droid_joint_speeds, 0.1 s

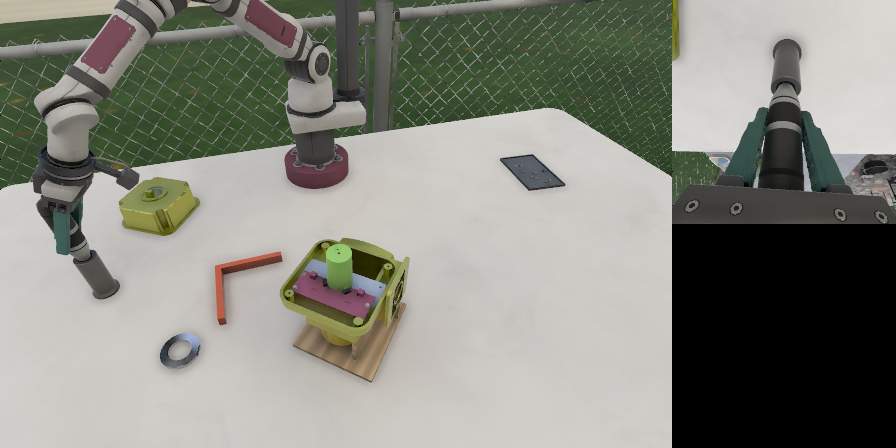R joints 51 45 77 -40 49 50, 299 -481 137, -4 -43 -90, 99 -12 1, 35. Camera 866 -125 561, -74 15 -65, 22 97 -4

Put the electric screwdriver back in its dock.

[0.00, 0.04, 0.01, -0.01, -0.05, 0.04, 1.00]
